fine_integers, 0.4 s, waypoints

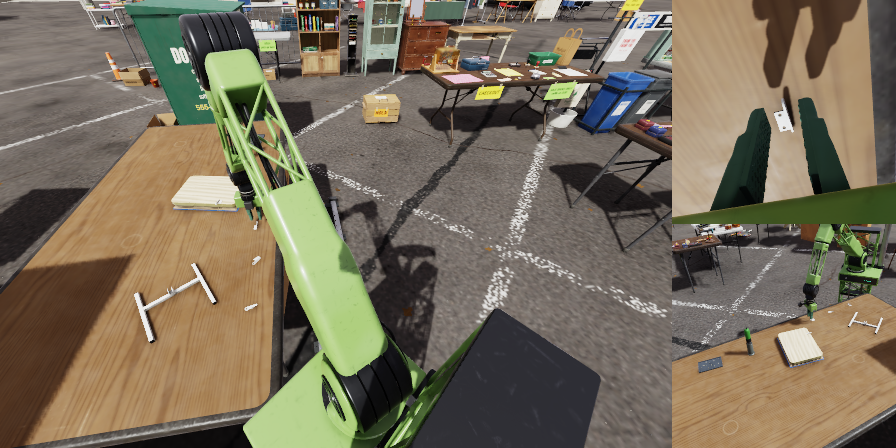R 810 -166 29, 0 0 -100, -63 -78 0, 26. Base. Camera -2 138 790, 51 -49 -71, -70 -72 0
81014,-16627,2893,29598,-10498,43,2600,0,0,0

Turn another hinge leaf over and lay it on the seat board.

81002,-16619,-173,29644,-10368,42,1400,-8,4,1
